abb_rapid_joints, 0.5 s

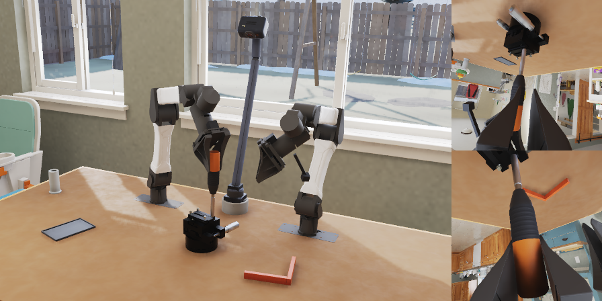R joints 55 11 68 58 90 0, 306 57 266, 39 57 -72, -83 57 0, 36. L joints 6 -35 112 67 48 -43, 248 187 235, 36 -71 -60, 89 45 0, 17. Camera 1555 667 728, -87 -40 -28, -42 91 2
T_ROB_R: MoveAbsJ [55.5,10.5,67.9,57.8,89.9,-0.1], vmax, fine, tool0;
T_ROB_R: g_MoveTo 35.9;
T_ROB_L: MoveAbsJ [6.4,-34.7,112.3,66.6,48.1,-43.1], vmax, fine, tool0;
T_ROB_L: g_MoveTo 16.7;

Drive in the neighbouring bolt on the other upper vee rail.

T_ROB_R: MoveAbsJ [52.9,13.7,53.7,65.2,90.0,0.0], vmax, fine, tool0;
T_ROB_R: g_MoveTo 25.9;
